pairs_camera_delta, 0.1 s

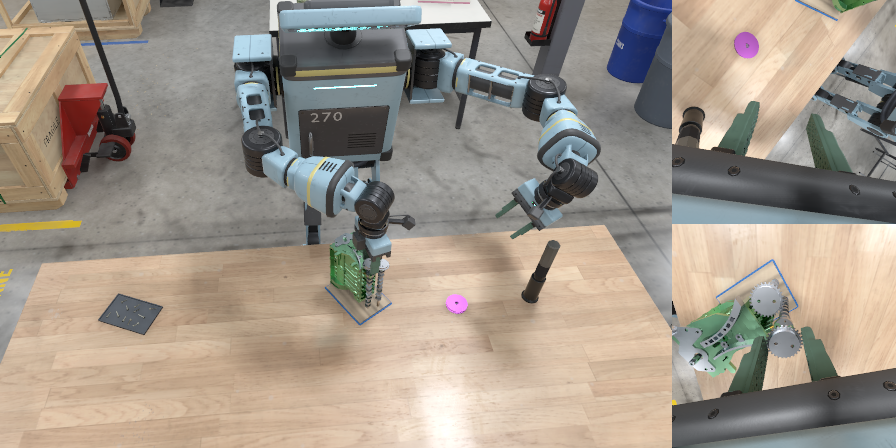R 86 95 1242, 1 68 73, 35 68 -64, 37. L 433 0 1254, -43 48 76, -51 -83 23, 52. Base. Camera 1191, 0 -69 -72

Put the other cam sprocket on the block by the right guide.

R: position x=+0 y=+4 z=+3 rotation rx=+0.0 ry=+0.1 rz=-0.2 grip=-10 | L: position x=+50 y=+14 z=-1 rotation rx=-6.0 ry=+10.9 rz=-3.6 | base forward=+0 left=+0 turn_left=+0.0
